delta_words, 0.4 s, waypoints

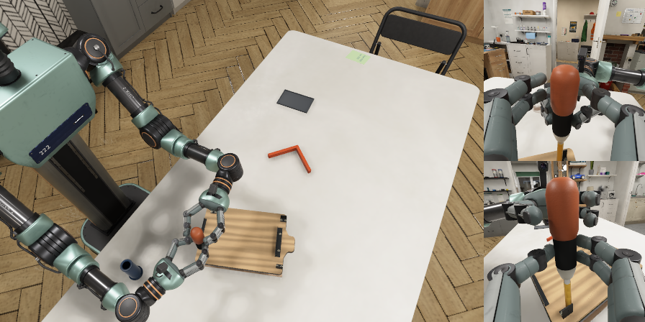R -170 881 311, 66 1 75, 75 -1 -66, 23, tips 0 -19 143, 12 21 145, -12 21 145. L -165 835 317, -37 0 -93, -93 0 37, 45, tips 0 32 145, 12 -30 146, -12 -31 146. Base. Camera 1088, -4 83 56, 100 5 0

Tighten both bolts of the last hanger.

R right 0 tipaway 0 close 15t500526488i500479492m500476490 L away 4 tipnear 1 open 1t500500500i500500500m500500500 B500500500
